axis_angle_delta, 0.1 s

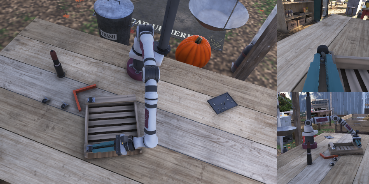R 567 -19 80, 39 -88 -26, -91 -41 0, 10. Camera 806 200 986, -54 -13 -83, -33 94 7

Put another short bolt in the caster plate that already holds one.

position: -0.4 0.8 0.8; rotation: 0.10 -0.90 -0.42 0.6
